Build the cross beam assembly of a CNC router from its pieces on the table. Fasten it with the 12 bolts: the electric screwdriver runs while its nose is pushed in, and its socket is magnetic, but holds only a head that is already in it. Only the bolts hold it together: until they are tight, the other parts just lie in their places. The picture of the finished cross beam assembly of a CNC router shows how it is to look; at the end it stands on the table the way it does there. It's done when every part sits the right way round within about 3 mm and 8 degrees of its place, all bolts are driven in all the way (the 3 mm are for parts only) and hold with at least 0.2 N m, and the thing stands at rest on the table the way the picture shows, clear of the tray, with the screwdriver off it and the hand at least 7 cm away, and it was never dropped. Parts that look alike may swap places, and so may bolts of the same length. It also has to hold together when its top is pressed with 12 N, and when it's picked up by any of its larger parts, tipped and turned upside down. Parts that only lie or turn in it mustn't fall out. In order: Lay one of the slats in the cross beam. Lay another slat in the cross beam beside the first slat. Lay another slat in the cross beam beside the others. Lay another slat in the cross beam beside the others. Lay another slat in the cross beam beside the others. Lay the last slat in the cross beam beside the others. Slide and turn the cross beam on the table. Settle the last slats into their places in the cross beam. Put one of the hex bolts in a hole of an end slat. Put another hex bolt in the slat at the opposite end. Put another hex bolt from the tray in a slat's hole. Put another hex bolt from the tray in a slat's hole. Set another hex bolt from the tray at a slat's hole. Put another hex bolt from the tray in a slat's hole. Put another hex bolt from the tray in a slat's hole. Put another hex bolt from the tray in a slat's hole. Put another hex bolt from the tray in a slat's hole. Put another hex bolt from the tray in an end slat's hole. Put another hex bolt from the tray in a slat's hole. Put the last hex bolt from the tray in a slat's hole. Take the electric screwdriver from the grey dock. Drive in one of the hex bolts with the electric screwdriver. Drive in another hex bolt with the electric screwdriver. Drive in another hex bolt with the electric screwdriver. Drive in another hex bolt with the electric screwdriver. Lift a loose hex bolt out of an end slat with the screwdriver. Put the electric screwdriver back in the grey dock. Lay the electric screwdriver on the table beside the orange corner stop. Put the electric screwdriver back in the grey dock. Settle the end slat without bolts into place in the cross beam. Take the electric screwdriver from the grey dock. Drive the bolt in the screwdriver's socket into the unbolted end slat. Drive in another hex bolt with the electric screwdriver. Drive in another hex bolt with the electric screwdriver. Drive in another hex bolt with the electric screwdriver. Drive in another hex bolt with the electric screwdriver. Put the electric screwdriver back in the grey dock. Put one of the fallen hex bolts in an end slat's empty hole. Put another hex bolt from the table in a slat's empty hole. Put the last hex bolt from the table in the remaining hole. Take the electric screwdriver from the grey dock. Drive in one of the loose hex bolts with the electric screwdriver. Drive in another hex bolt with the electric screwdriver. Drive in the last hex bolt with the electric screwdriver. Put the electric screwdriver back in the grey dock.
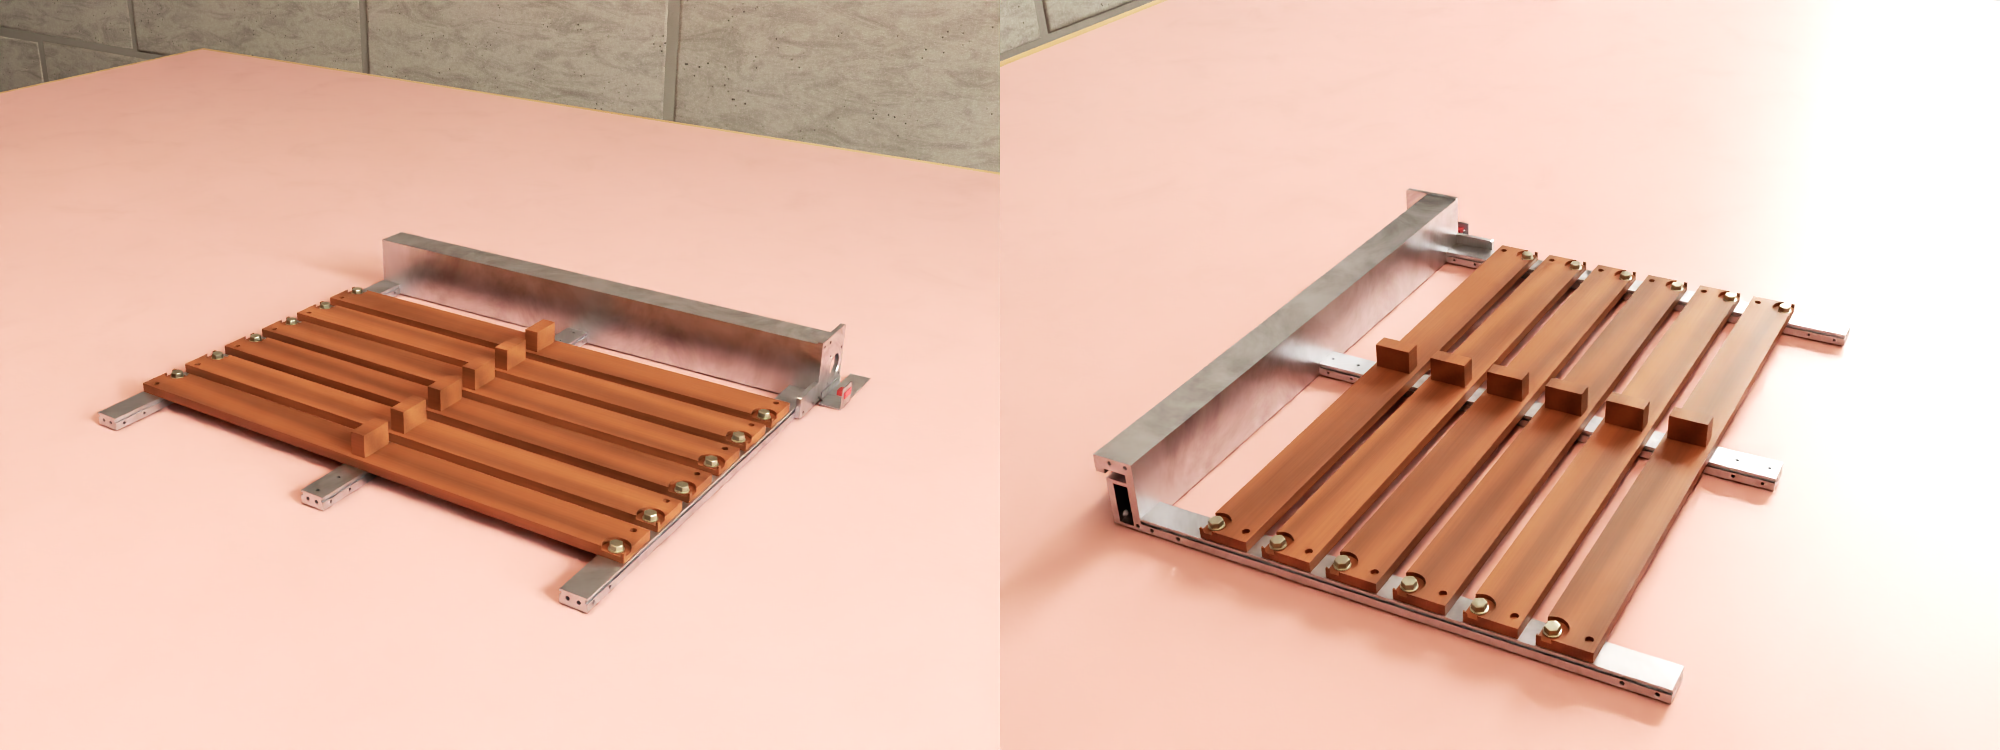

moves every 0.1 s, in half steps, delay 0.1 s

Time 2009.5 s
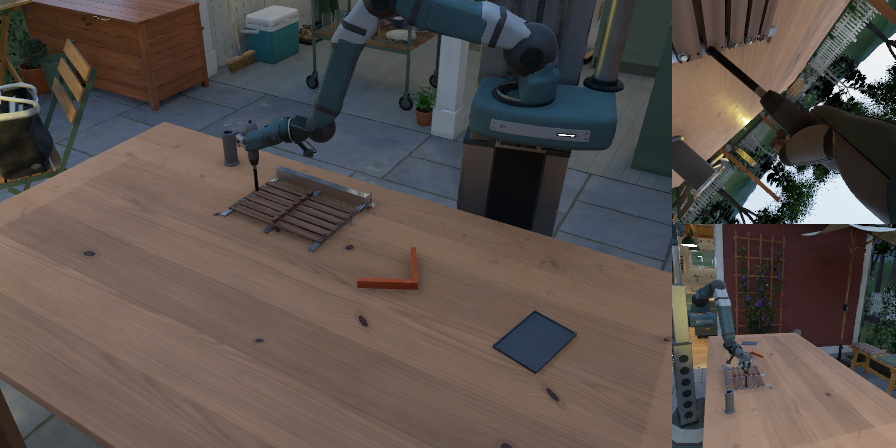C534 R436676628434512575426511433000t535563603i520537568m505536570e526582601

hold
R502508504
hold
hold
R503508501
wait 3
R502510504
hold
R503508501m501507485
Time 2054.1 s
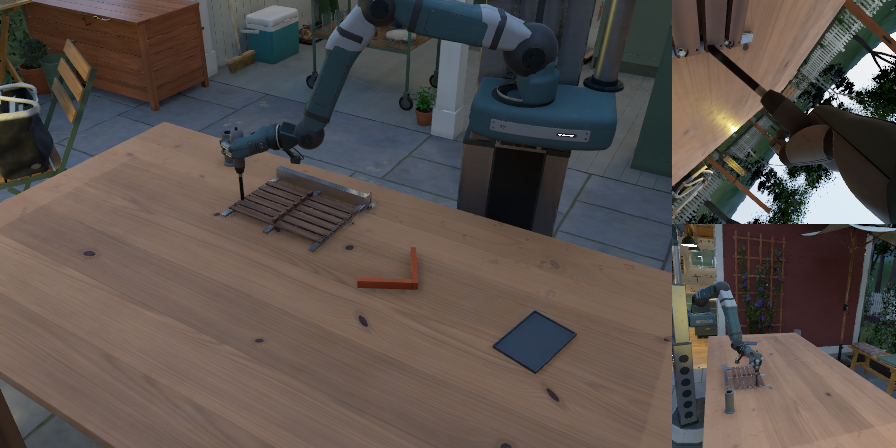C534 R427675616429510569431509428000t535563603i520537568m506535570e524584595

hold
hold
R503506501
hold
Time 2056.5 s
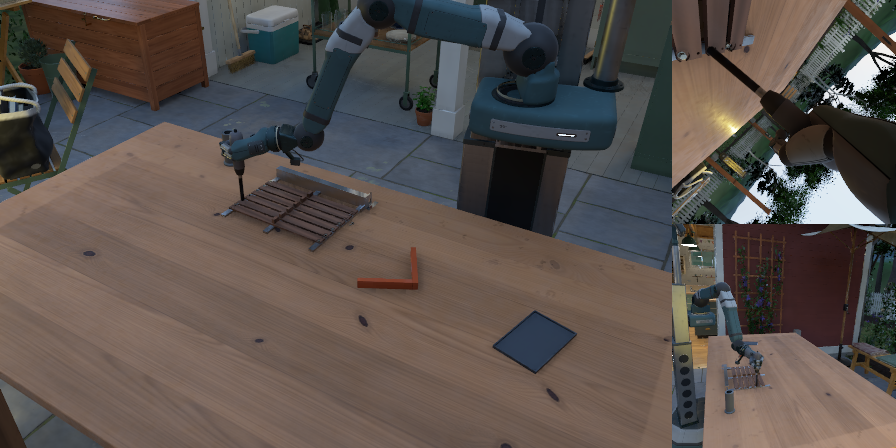C534 R427676615428510569432509428000t535563603i520537568m505535570e524585595

hold
hold
hold
hold
hold
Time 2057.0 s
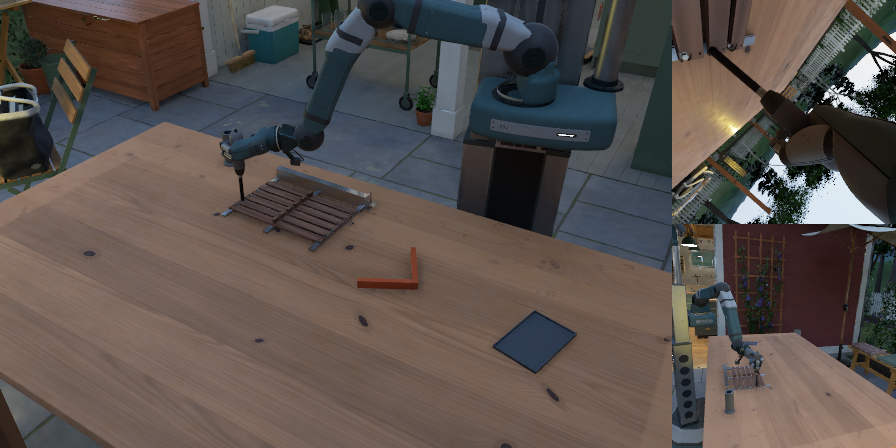C534 R427676615429511569431509428000t535563603i520537568m505535570e524585595

hold
hold
R503510501
hold
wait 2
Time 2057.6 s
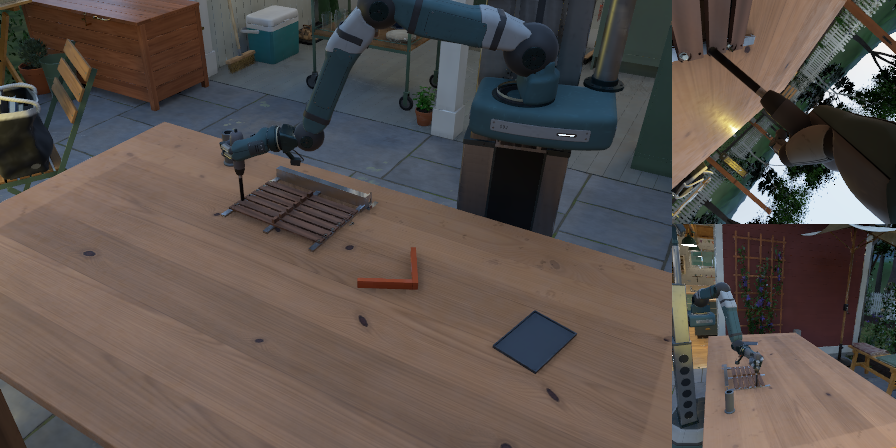C534 R427676615429511569431509428000t535563603i520537568m505535570e524585595

Rm500508486
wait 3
Rm501508486
hold
R501508502
R503504501501500502500i501508490
R500502487512496501500
R496500468524490498500
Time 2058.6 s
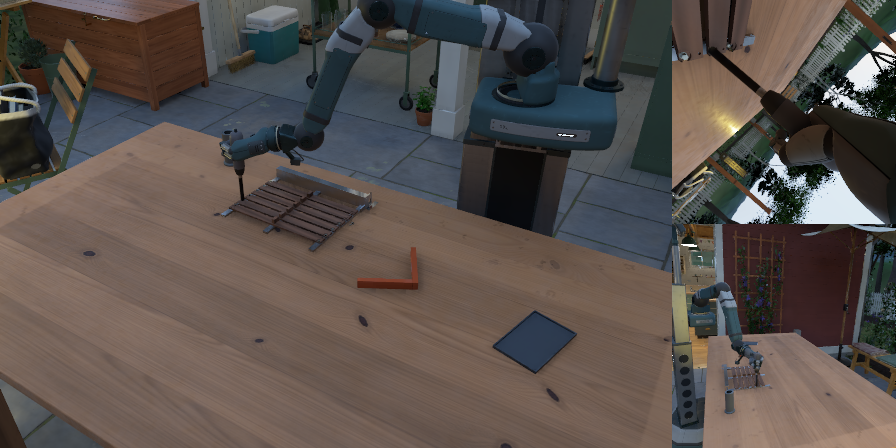C534 R427676615429510569431509428000t535563603i520537568m505535570e524585595

R497500456530488497500
R498502454531488499500
R499504453531488499500
R501506452531488499500
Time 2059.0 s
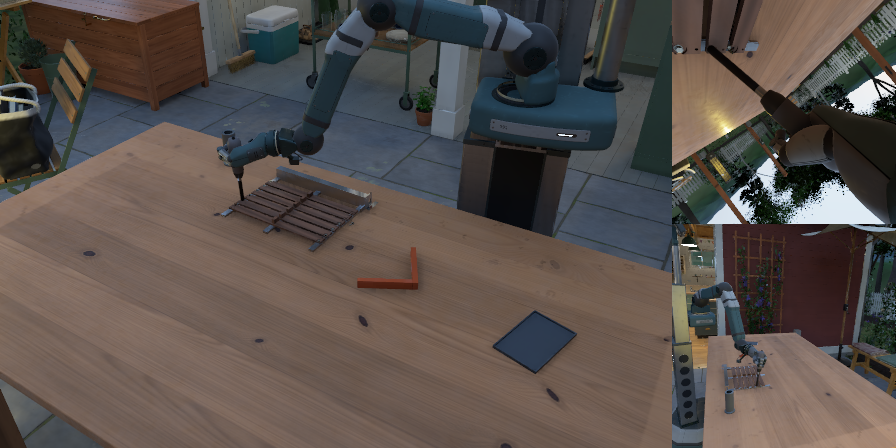C534 R426674605423496563438528426000t535563603i520537568m505535570e523585590

R503508455529488498500
R504510461525490500500
R503506476514494501500
R500498491504498500500
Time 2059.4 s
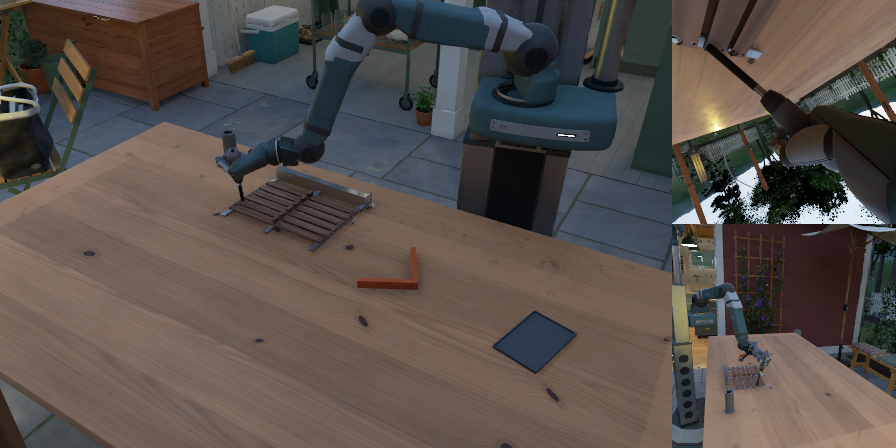C534 R426674597418485556444542429000t535563603i520537568m505535570e523587586

R500490504496502500500
R500482513488504499500
R499484512
R498490505496502500500
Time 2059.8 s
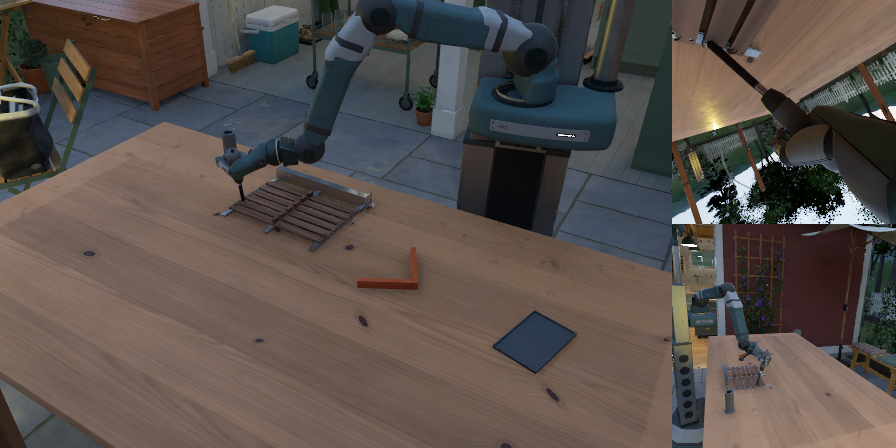C534 R426673597418486556444541428000t535563603i520537568m506535570e523585587

hold
R500498500i500509491
hold
hold
hold
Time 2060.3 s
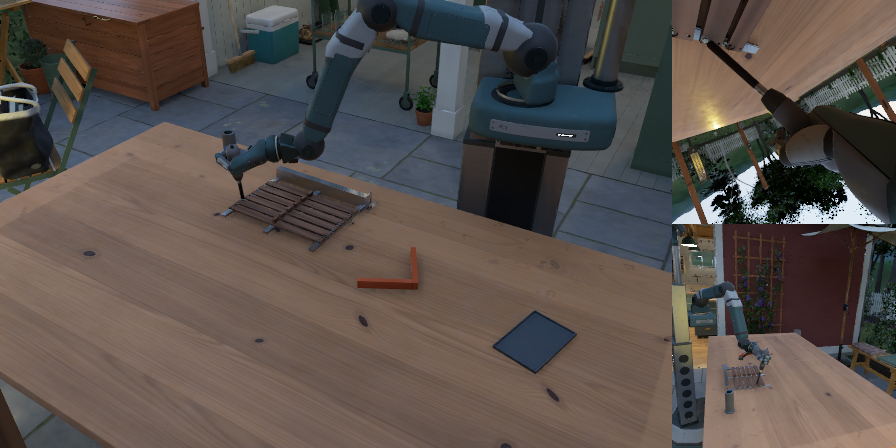C534 R425672598419486557443540428000t535563603i520537568m506535570e523584587

hold
Rm500508486
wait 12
Rm499508486
hold
hold
hold
hold
Rm500508486
hold
hold
Rm501508486
hold
hold
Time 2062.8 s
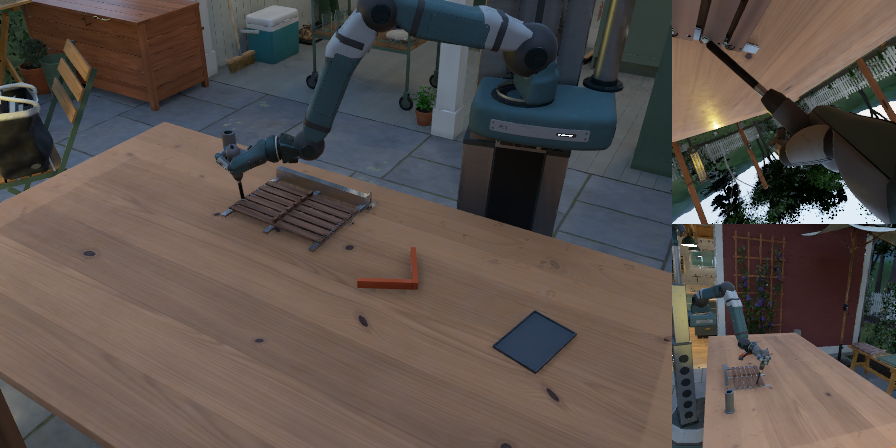C534 R425672598419486557443540428000t535563603i520537568m506535570e523584587

hold
hold
hold
hold
hold
hold
Rm500508485
hold
hold
hold
hold
hold
hold
hold
hold
hold
hold
hold
hold
hold
Rm500508486
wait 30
R501494502
R501476506496502500500
R501456515491504500500
R507442535486508499500
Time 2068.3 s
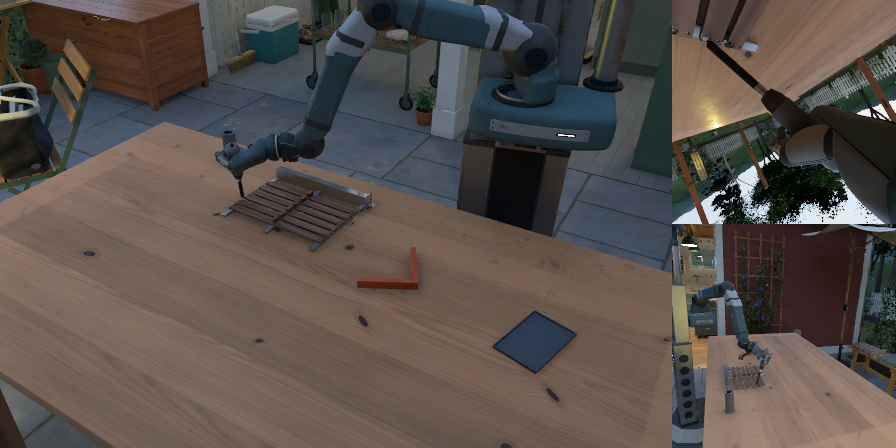C534 R425670599419487557443539428000t535563603i520537568m505535570e524583587

R514438556481512499500
R524456578480516501500
R533476591480518501500
R540488595480520501500
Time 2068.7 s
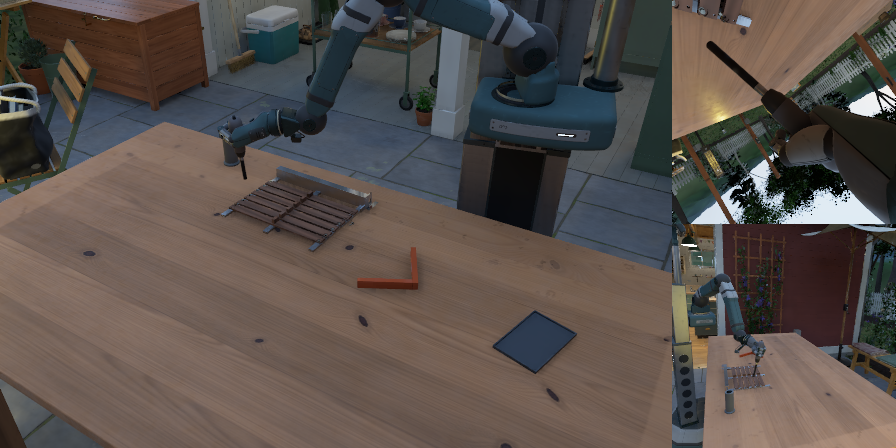C534 R429659610424494565437530429000t535563603i520537568m505535570e528572592

R544494594479520502500
R547498591480520504500
R550504589481520503500
R552514583484518504500
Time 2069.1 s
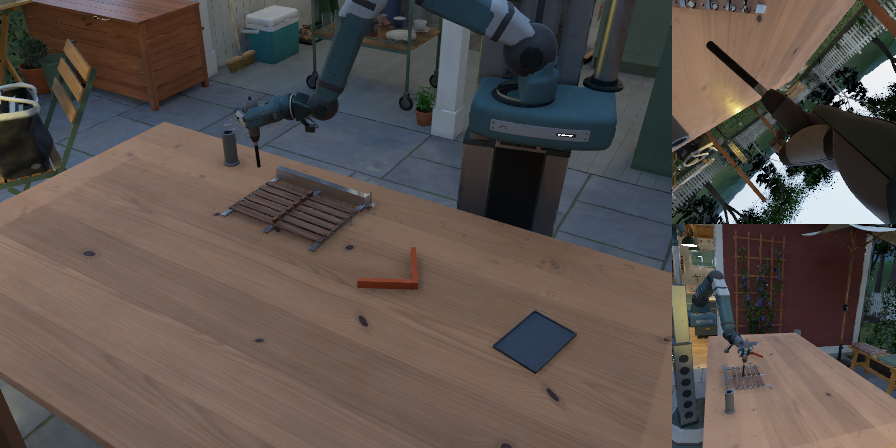C534 R438658630434503575426518435000t535563603i520537568m505535570e532568601

R548524572487516505500
R534538550490512503500
R519546526
R507542510
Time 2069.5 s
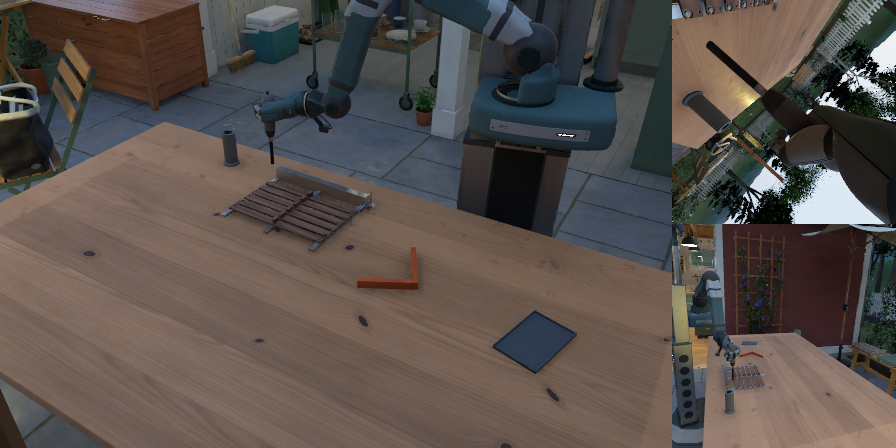C534 R448663645443509581419509442000t535563603i520537568m505535570e532570609

R504532503
R503516501
hold
hold
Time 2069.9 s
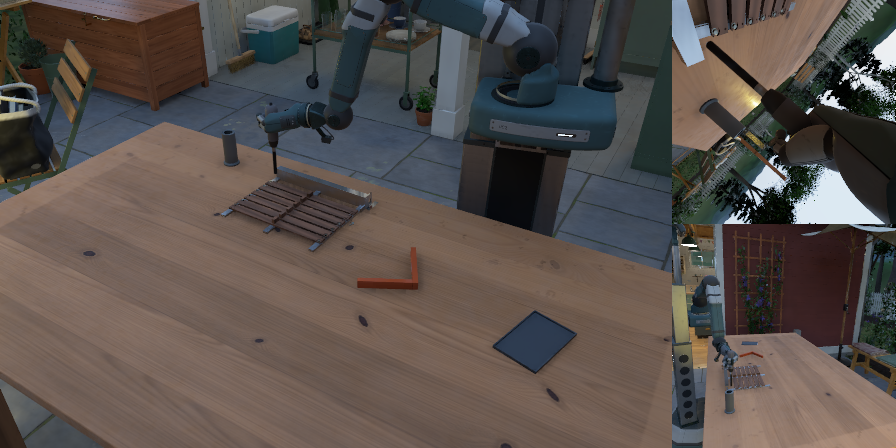C534 R449671646444509582418509443000t535563603i520537568m505535570e530576610

hold
hold
hold
Ri501509491
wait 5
R498500496
R490504485497498499500
R483510477497496499500
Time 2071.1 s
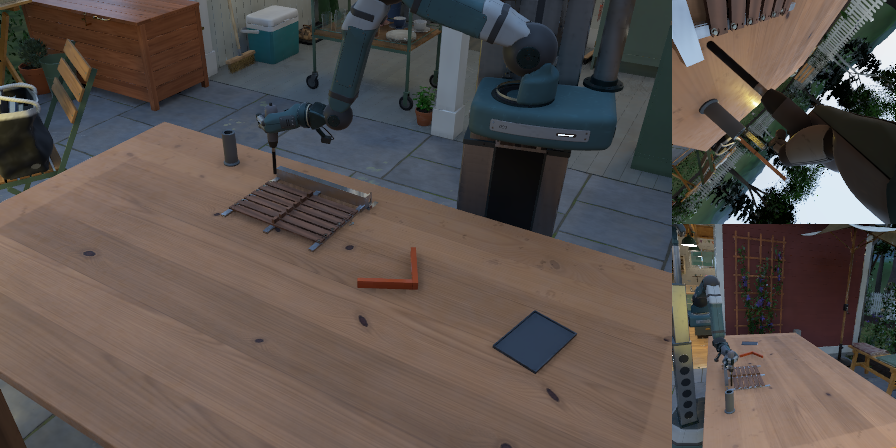C534 R448671645443509582419509442000t535563603i520537568m505535570e530576610

R484514479i500509491
R491514487500498500500
R496510493
R498506496
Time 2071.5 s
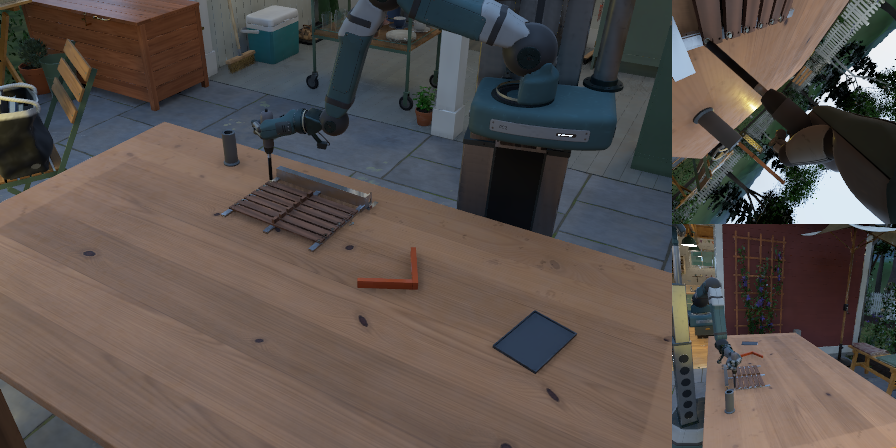C534 R446674642441509580420509441000t535563603i520537568m505535570e528579609

R499502498m501508486
R500504500
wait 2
R500502500500500500500
hold
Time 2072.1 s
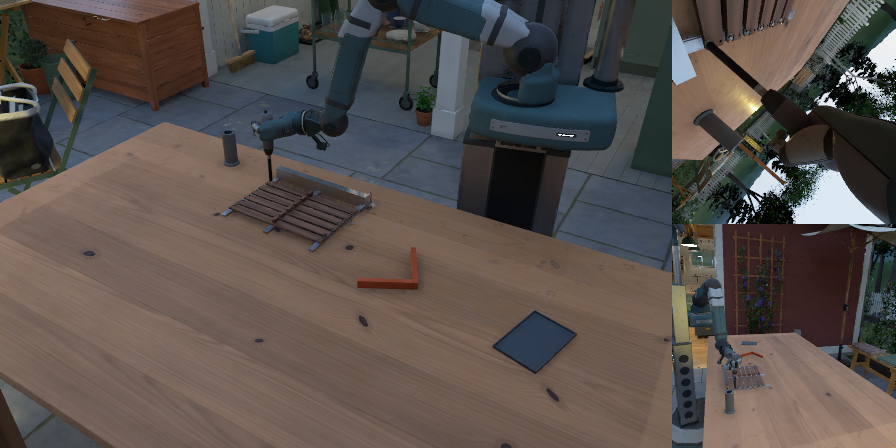C534 R445674642441510580420509440000t535563603i520537568m506535570e528580608

Rm500508486
R502504499
hold
R500506500
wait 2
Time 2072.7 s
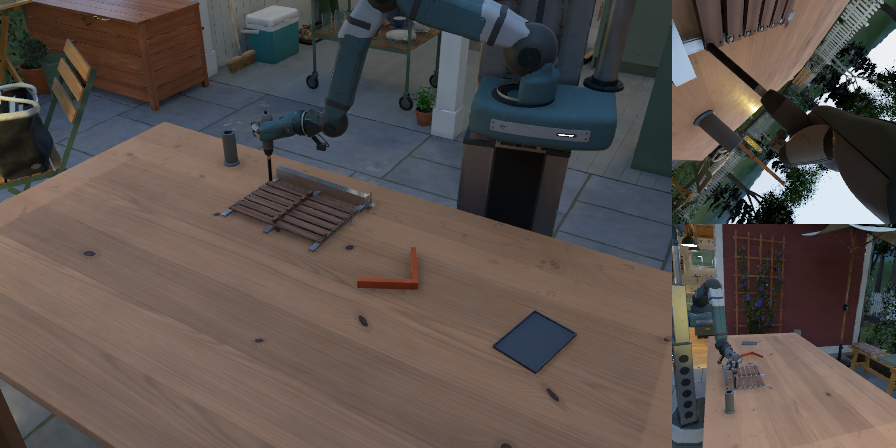C534 R445675642441510580420509440000t535563603i520537568m505535570e528580608

R502506499
hold
hold
Ri501509491
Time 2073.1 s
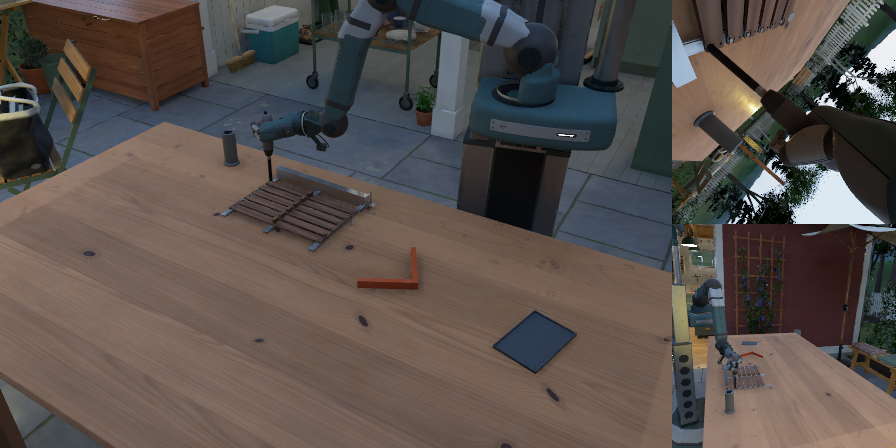C534 R445675642441510580420509440000t535563603i520537568m505535570e528580608

R501504502
R503506501
hold
hold
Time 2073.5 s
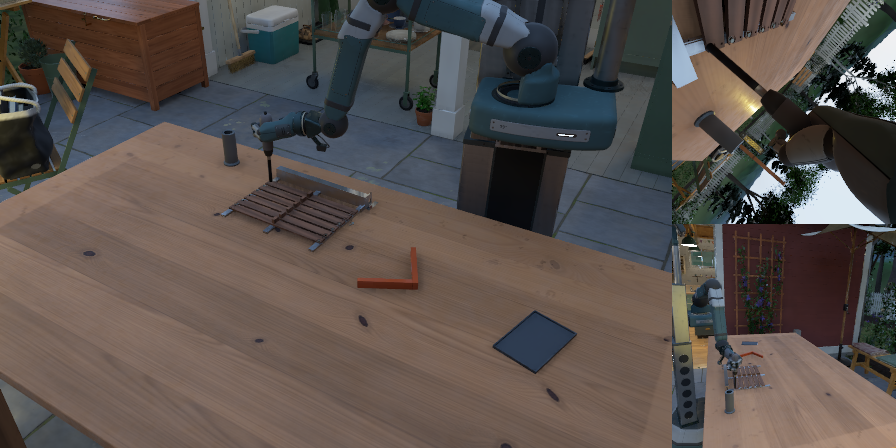C534 R445675642441510580420509440000t535563603i520538568m505535569e528580608

R501506502i501508490
hold
hold
R504506503
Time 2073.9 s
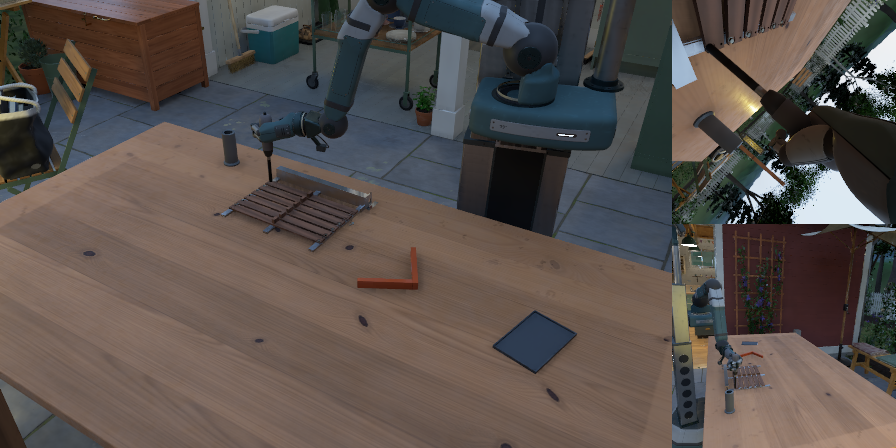C534 R445675641441510580420509440000t535564603i520538568m505535569e528581608

hold
Rm501509487
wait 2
R503502501
R498500492504498500500
R493496474518492495500m500509488
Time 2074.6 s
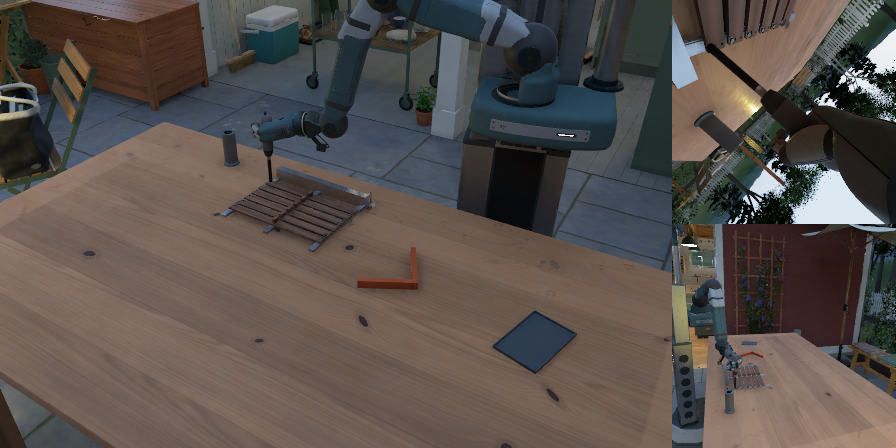C534 R445675642441510580420509440000t535564603i520538568m506535569e528580608

R489496458527488492500
R487498455530486493500
R490500456530488493500i501508489
R492504452530486493500
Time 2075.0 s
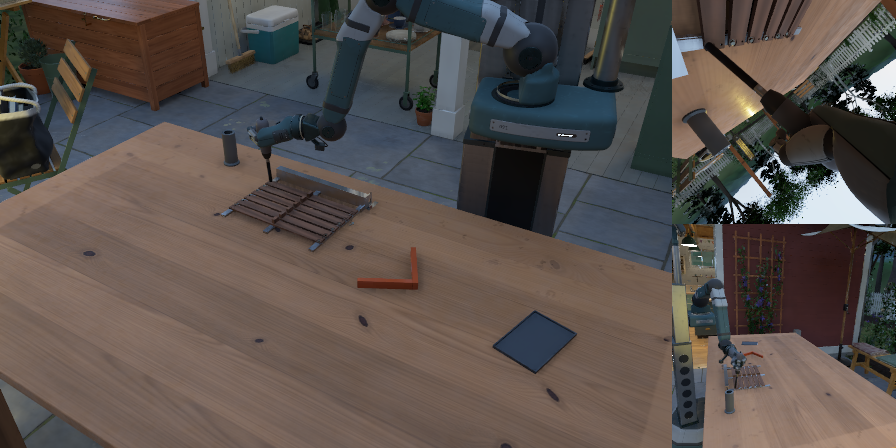C534 R443674634436499576426524438000t535564603i520538568m506535569e527580604

R493504454528488494500
R496504459525490496500
R498502471519492497500
R500496487
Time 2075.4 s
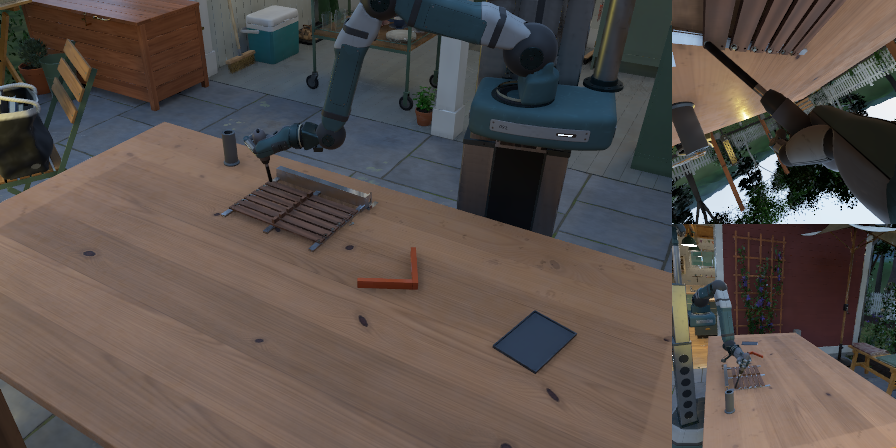C534 R441674624429485568433541438000t535564603i520538568m506535569e525582600

R501488502497500499500
R502480512489504501500
R503480514489504501500
R502490508493502499500
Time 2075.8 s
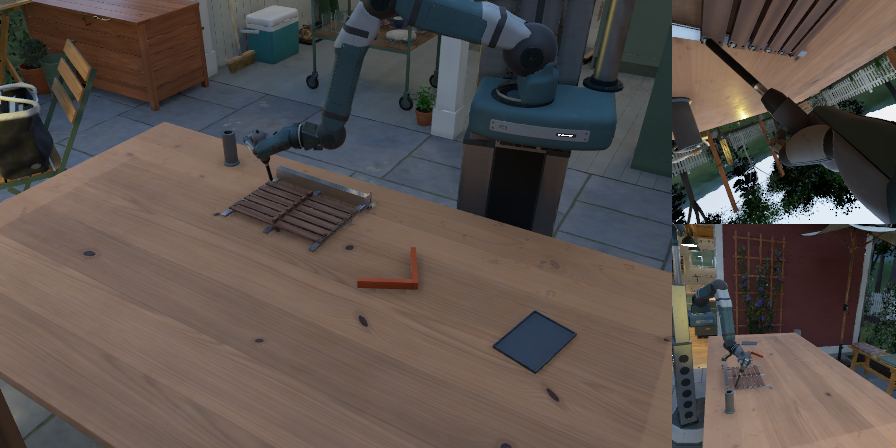C534 R441671624429485568433540438000t535564603i520538568m506535569e526580600

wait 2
R500498500500500500500
hold
Ri500508489
hold
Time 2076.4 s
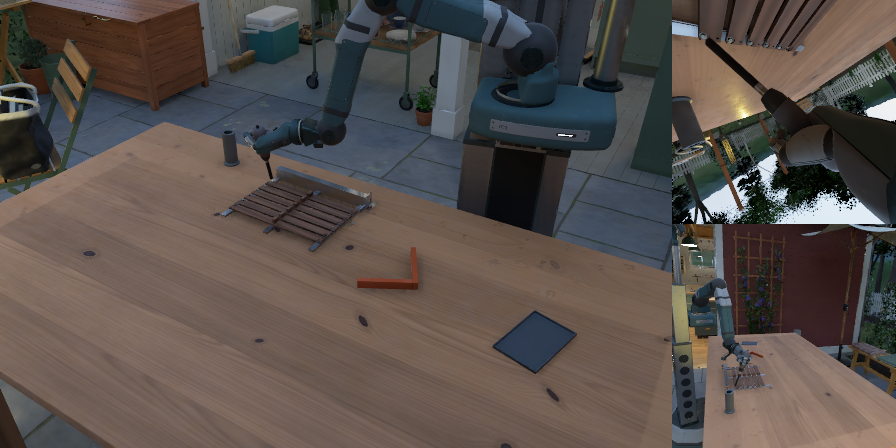C534 R441671625429486569432539438000t535564603i520538568m506535569e526579600

hold
hold
hold
hold
hold
hold
Rm500509489
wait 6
Rm499509488
hold
hold
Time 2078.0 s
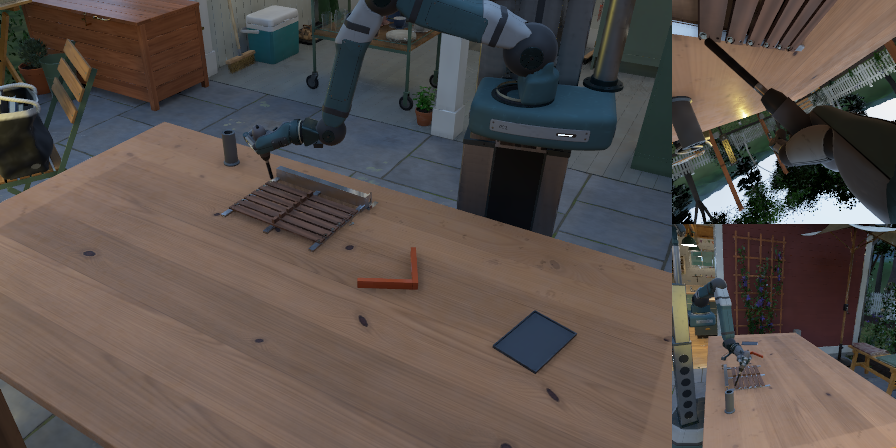C534 R441671625429486569432539438000t535564603i520538568m505535570e526579600

hold
hold
Rm500509488
hold
hold
Rm501509488
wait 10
Rm500508487
hold
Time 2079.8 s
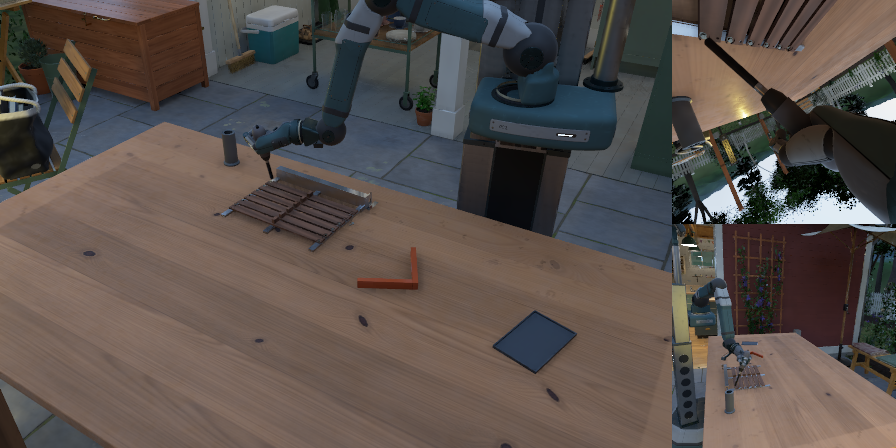C534 R441671625429486569432539438000t535564603i520538568m506535570e526579600

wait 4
Rm499509488
hold
hold
hold
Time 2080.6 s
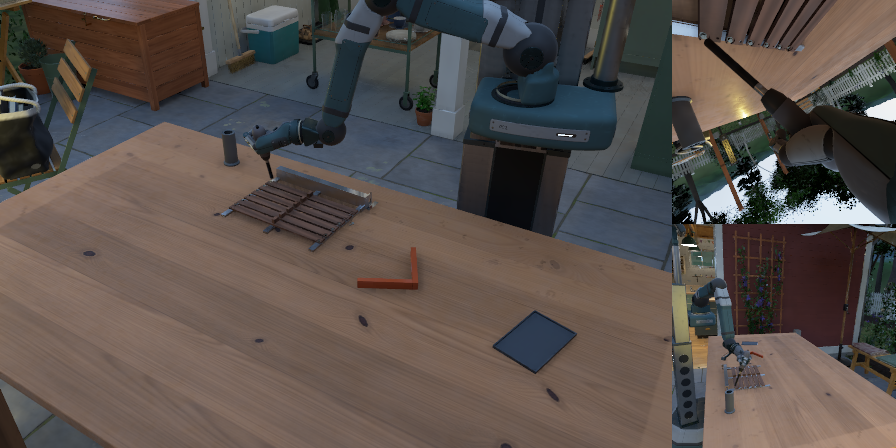C534 R441671625429486569432539438000t535564603i520538568m505535569e526579600

Rm500509488
hold
hold
hold
hold
Rm501509488
hold
hold
hold
Ri501508489
Rm500509488
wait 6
Rm499509488
hold
hold
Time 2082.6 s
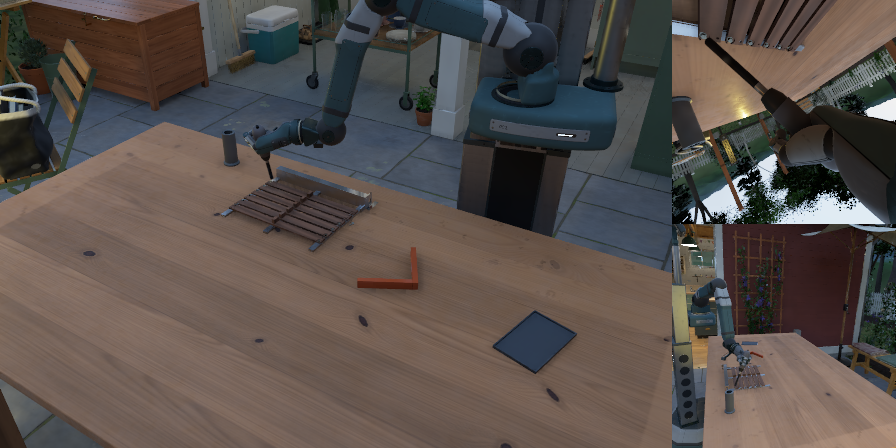C534 R441671625429486569432539438000t535563603i520538568m506535569e526579600

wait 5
Ri500508490
Rm500509489
hold
hold
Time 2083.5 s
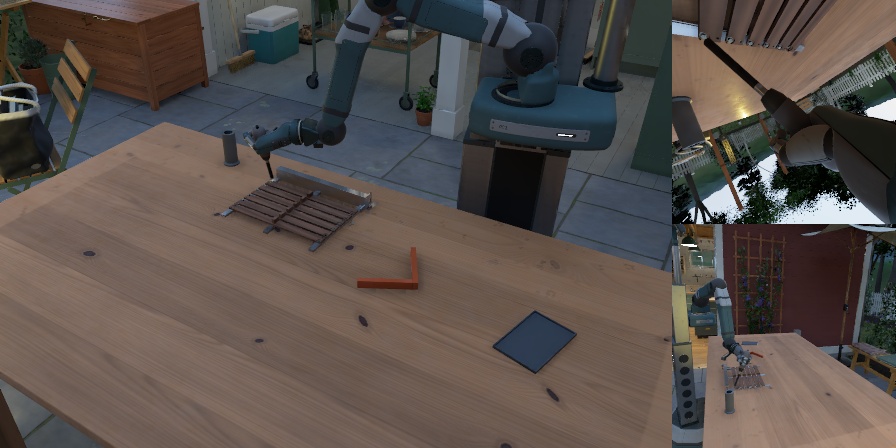C534 R441671625429486569432539438000t535563603i520538568m505535570e526579600

hold
R500498500m501509488
R502482504497500499500
R501462506496502500500
R502440512491504500500
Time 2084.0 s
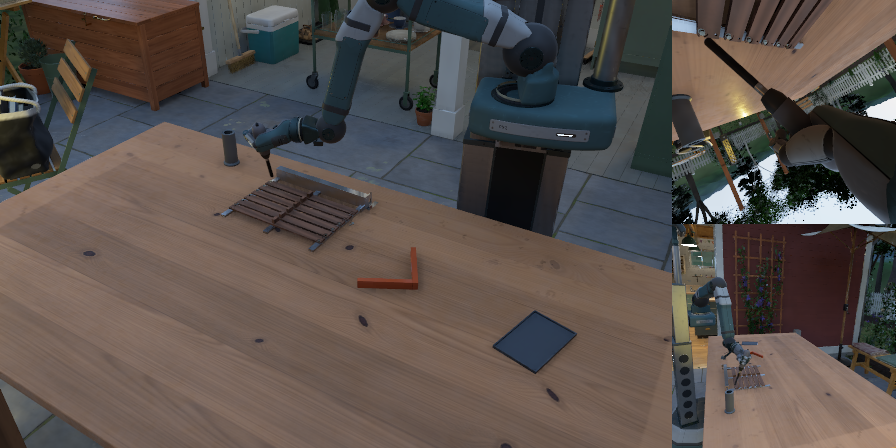C534 R441668625429487569432539438000t535563603i520538568m506535570e527578600

R502424521486506503500
R496416534481508503500
R487418548481510503500
R477440562480512504500
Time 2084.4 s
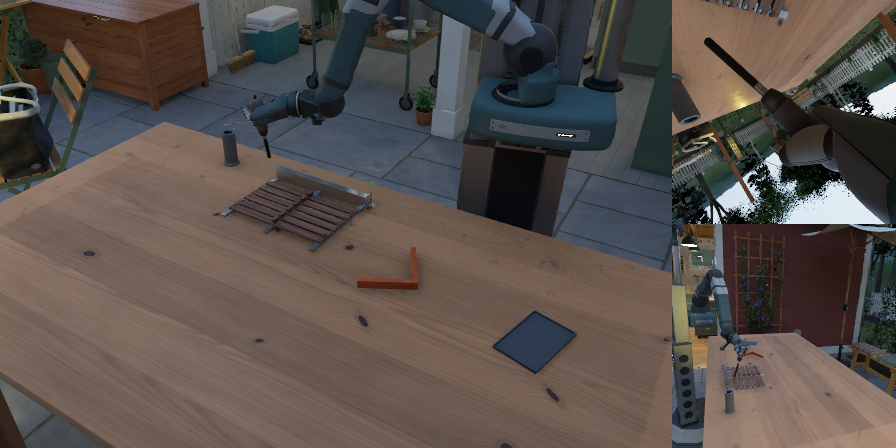C534 R441652631433493574428531438000t535563603i520538568m506535570e533565601

R467466577480514504500m500509488
R460484585480514506500
R457494589480514506500
R457496589482514505500
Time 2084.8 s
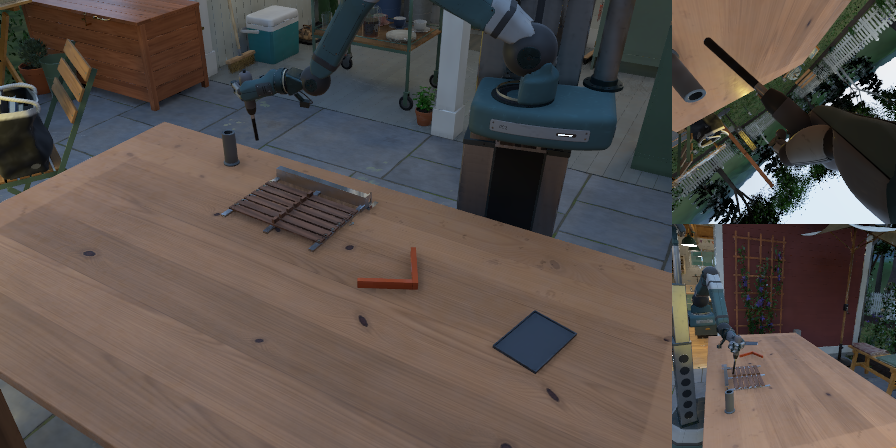C534 R433646648441502581421518442000t535563603i520538568m506535570e536563606

R456498587484512504500
R460500581488512504500
R465504569492510502500m499508487
R469504553494506501500
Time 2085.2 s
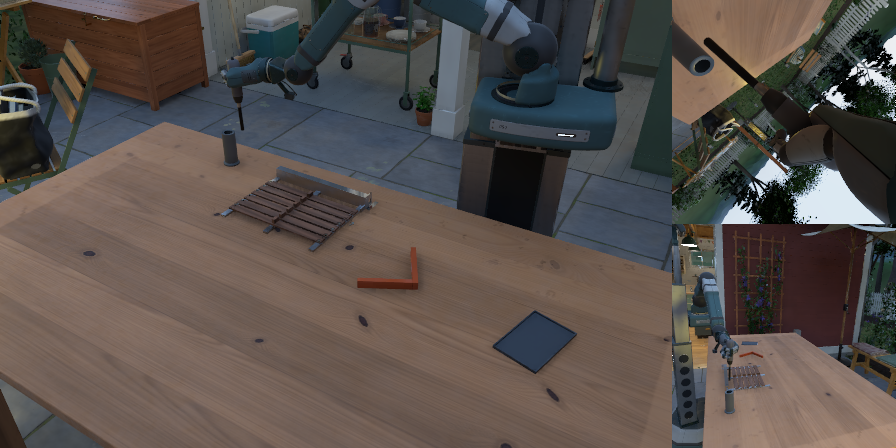C534 R424646668449508585415510448000t535563603i520538568m506535570e534571614

R474502541497504499500i501508489
R479500532500504500500
R483500523
R491500512m500509488
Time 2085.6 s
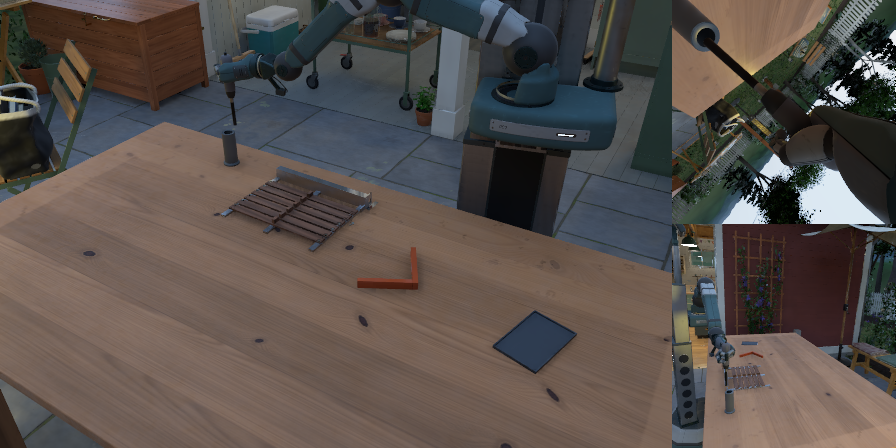C534 R419647677452508587413509451000t535563603i520538568m505535569e532579618

hold
hold
hold
R499498498497500499500
Rm501509488
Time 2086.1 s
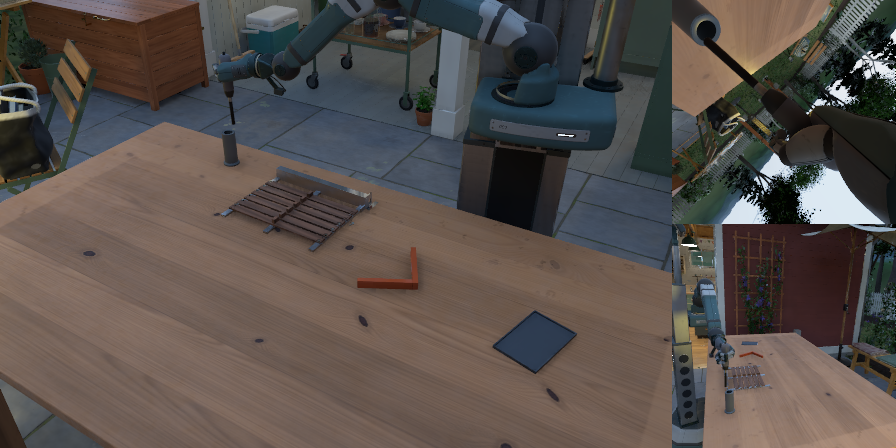C534 R418647678452508587413509451000t535563603i520538568m505535569e531581618

R502498499
hold
hold
hold
R493502495
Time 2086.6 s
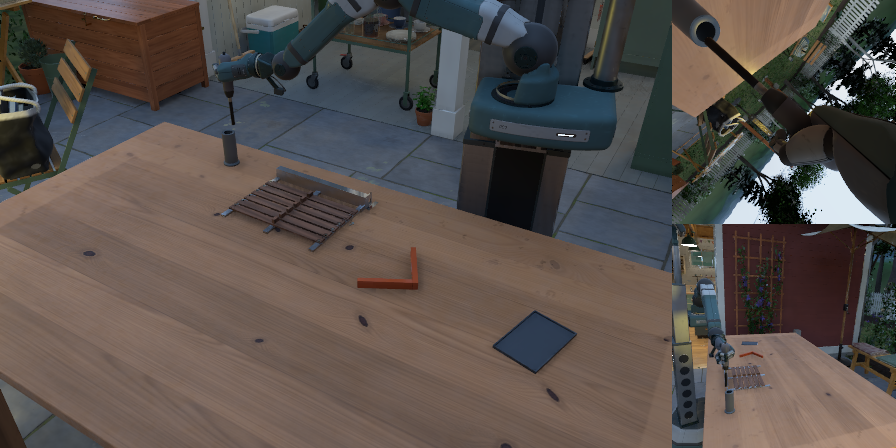C534 R418647678452509587413509451000t535563603i520538568m506535569e531581618

R482508492500498500500m500509488
R481520490
R485528492497498499500
R493528495
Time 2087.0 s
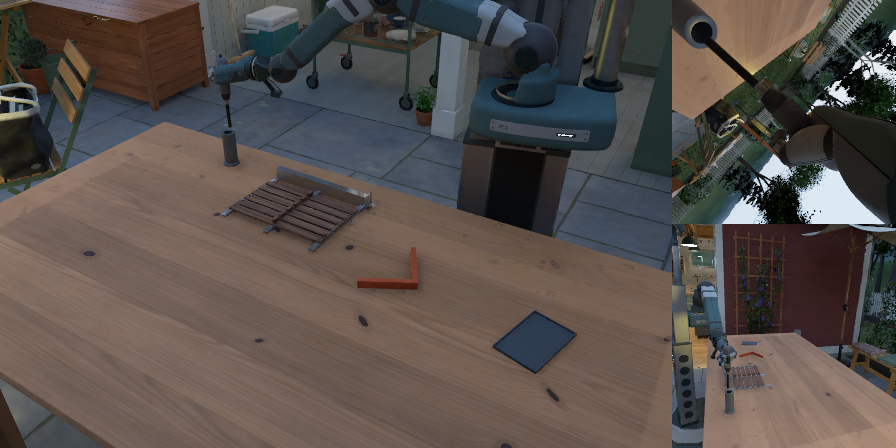C534 R415649677451509587414509450000t535563603i520538568m506535569e530584618

R498524496i500508490
R501514497m499509489
hold
hold
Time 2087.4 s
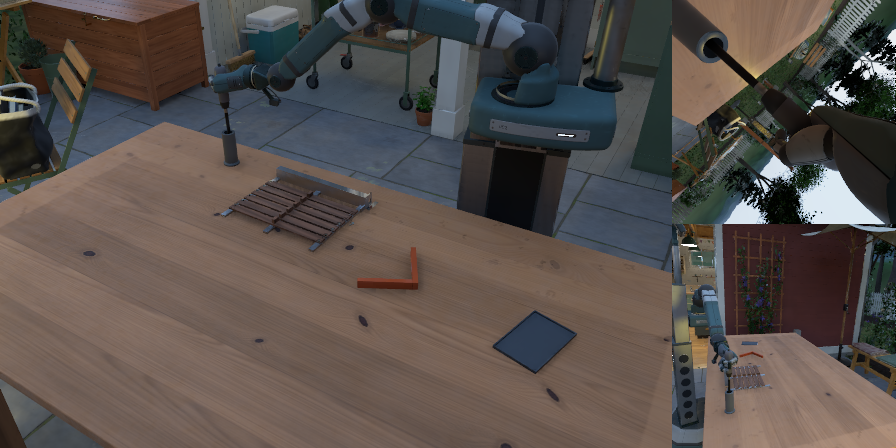C534 R414655676451509586414509450000t535563603i520538568m506535569e529589618

hold
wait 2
R500506500
R500524500
R500540500m501509488
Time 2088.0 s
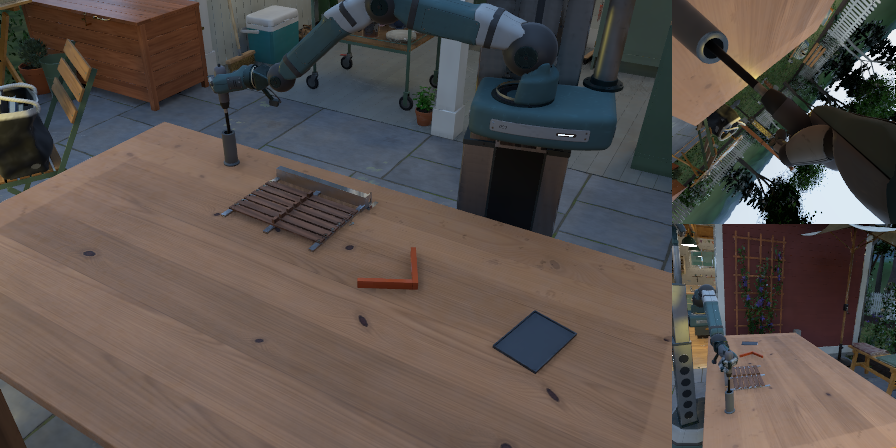C534 R414656676451509586414509450000t535563603i520538568m505535570e528591618

R499548498
R499550498
R501548497
R501542497
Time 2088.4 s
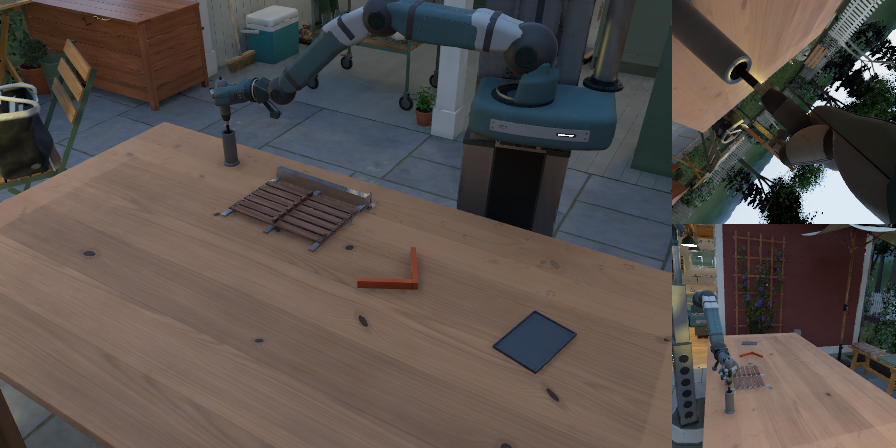C534 R414665676451510586414509450000t535563603i520538568m506535570e527598619

R501532497
R499522498
hold
R501502497
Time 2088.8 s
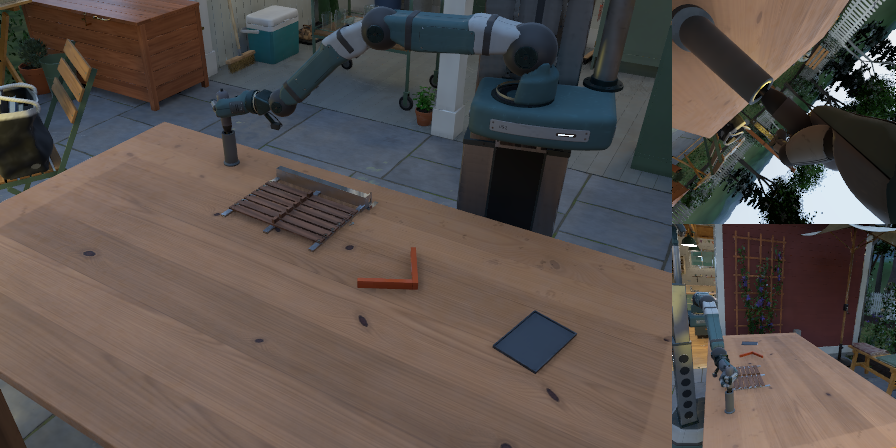C534 R414673676451509586414509450000t535563603i520538568m506535570e527605619

hold
hold
hold
R500500500m500509488
R502502499
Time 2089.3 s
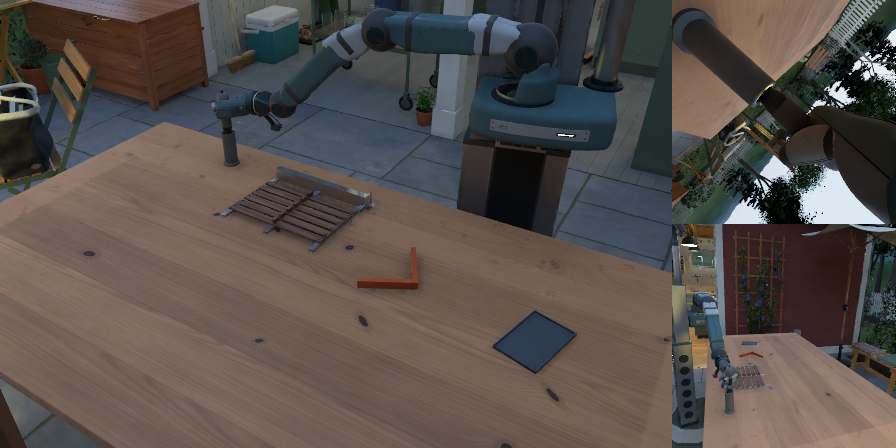C534 R414673676451509586414509450000t535563603i520538568m506535570e527605619

R504506498
R502506499
R502504499
R502506499
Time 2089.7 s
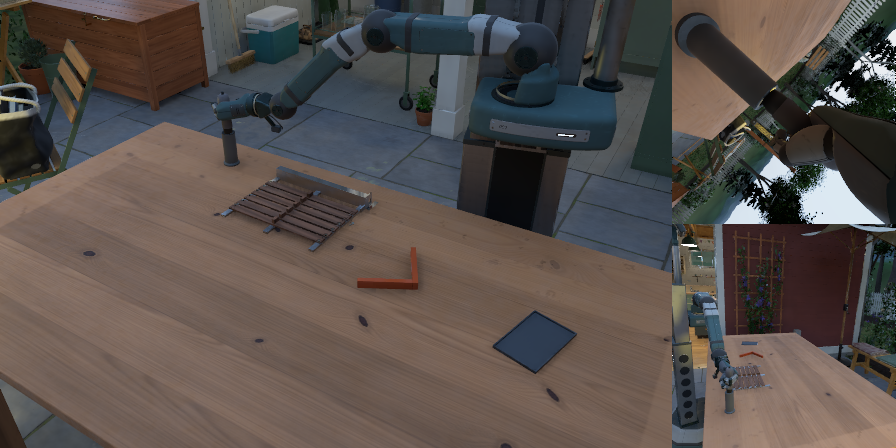C534 R414675676451509586414509450000t535563603i520538568m506535570e527606619

hold
Ri501508489
hold
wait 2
R502502499500500500500i500502498m500502496
